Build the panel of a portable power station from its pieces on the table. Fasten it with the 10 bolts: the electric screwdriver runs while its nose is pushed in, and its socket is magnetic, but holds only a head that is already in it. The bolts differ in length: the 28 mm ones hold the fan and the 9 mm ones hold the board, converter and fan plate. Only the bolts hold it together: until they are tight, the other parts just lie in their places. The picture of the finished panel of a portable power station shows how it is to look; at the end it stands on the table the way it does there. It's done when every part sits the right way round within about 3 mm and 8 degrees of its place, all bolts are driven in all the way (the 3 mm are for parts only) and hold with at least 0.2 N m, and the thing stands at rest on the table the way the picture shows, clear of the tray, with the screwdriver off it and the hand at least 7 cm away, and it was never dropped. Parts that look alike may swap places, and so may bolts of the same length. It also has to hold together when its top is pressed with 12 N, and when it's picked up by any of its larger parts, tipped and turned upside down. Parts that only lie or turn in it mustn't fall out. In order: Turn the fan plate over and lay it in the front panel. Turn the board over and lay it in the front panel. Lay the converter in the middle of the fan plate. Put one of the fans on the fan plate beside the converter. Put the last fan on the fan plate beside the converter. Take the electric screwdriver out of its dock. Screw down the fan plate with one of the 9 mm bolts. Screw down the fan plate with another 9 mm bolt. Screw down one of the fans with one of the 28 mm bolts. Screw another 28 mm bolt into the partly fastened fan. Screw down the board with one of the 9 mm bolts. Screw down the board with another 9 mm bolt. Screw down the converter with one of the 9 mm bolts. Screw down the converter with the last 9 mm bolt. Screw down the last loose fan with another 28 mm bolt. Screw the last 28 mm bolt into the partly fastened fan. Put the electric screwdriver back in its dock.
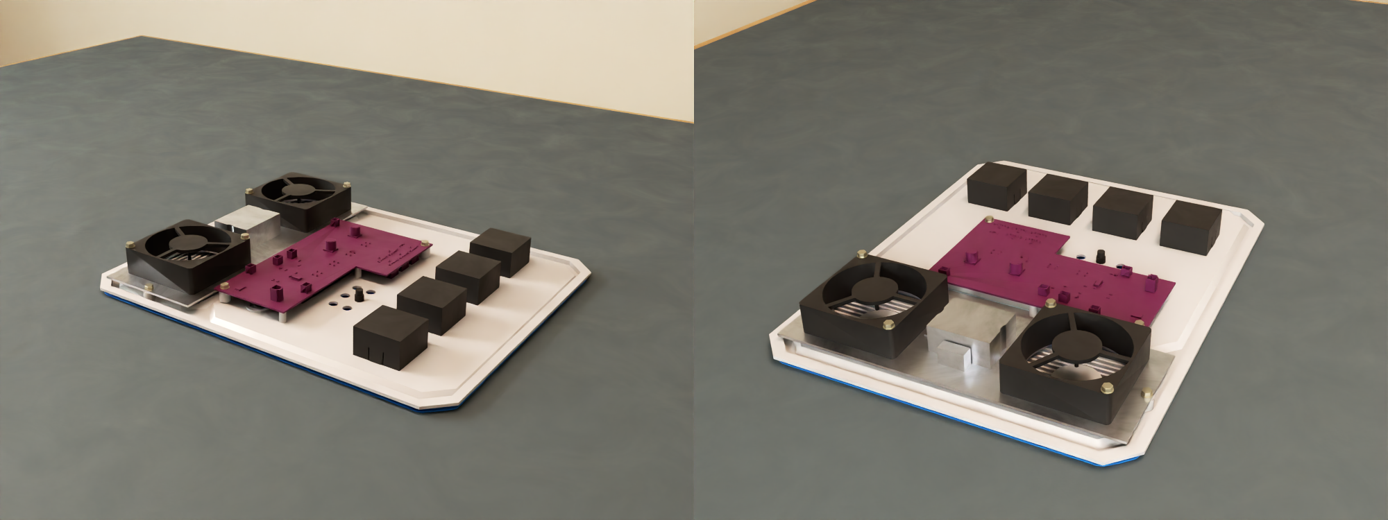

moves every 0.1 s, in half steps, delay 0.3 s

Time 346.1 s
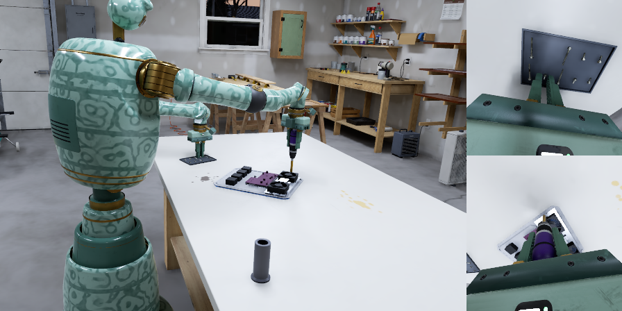C516 R565604640501600500571500430032e518548585 L463637702501600500418501442011e392573691

R499508498
hold
hold
R500508500
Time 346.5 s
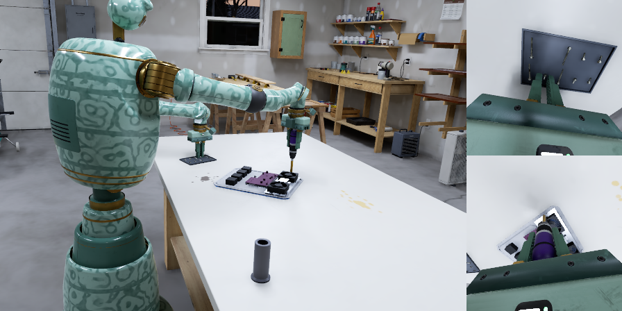C516 R565604640501600500571500430032e518548585 L463637702501600500418501442011e392573691

hold
R500508500
hold
hold
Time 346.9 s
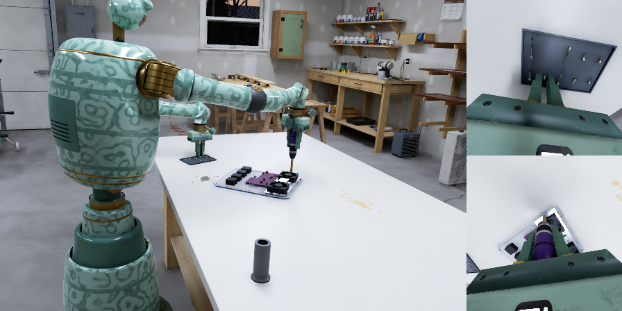C516 R565604640501600500571500430032e518548585 L463637702501600500418501442011e392573691

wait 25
L500502500
hold
hold
hold
hold
hold
hold
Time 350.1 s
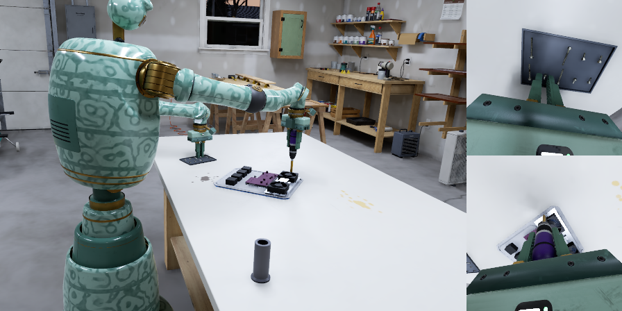C516 R565604640501600500571500430032e518548585 L463637702501600500418501442011e392573691

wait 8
L500502500500500500489
hold
R502506499
R501500497
R499492498
R499482498
R500470500 L500500500
